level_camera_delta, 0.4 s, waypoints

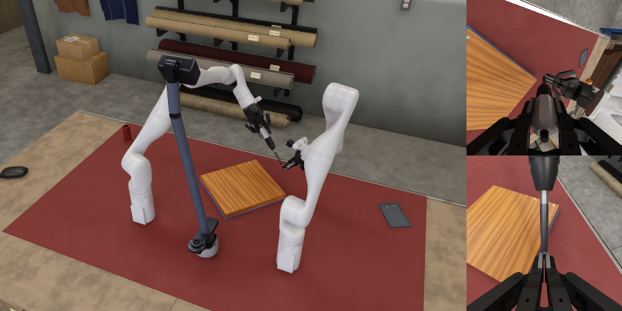R 267 1179 1495, -51 75 42, 65 1 76, 2. L 162 1059 1588, 51 74 -44, 77 -62 -14, 29. Camera 2074, 1 60 80, 100 -1 0

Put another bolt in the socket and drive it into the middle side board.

R500500500500500500515 L500499500500500500486
